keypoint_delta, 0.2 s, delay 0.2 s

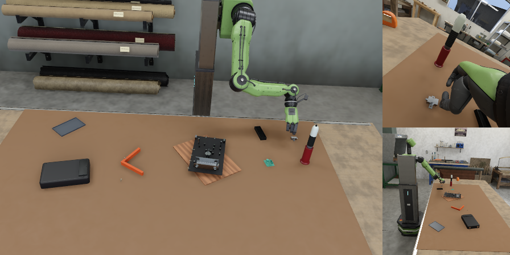R 594 1137 1498, 12 99 -10, -16 -8 -98, 7, tips 18 31 107, 18 63 108, 6 43 74, -10 40 66. Base. Camera 1953, 3 60 80, 100 -4 0

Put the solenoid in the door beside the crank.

R494511513492501513499501503t500500500i500500500m500500500r500500500 B500500500
